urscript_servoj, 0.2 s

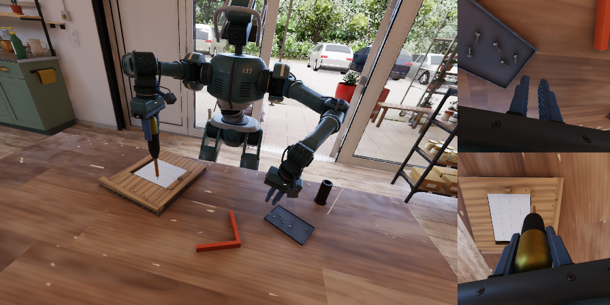R joints 100 27 -87 69 -85 100 -47, 561 -168 254, 0 0 -100, 100 -1 0, 36. L joints 83 43 -97 73 -77 75 22, 536 249 63, -8 -23 -97, -8 -97 23, 15. Torso joints 347. Base. Camera 1106 177 563, -85 -14 -51, -21 97 8
servoj([1.7371, 0.4744, -1.5200, 1.2088, -1.4783, 1.7448, -0.8133]) # right
rq_move(172) # right
servoj([1.4494, 0.7503, -1.6867, 1.2669, -1.3512, 1.3168, 0.3756]) # left
rq_move(221) # left
set_torso([0.347])
set_base([0.000, 0.000, 0.0000])

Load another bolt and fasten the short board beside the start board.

servoj([1.7267, 0.4840, -1.5318, 1.0674, -1.5090, 1.7365, -0.9683]) # right
rq_move(254) # right
servoj([1.4636, 0.7116, -1.7596, 1.2048, -1.4800, 1.2866, 0.7226]) # left
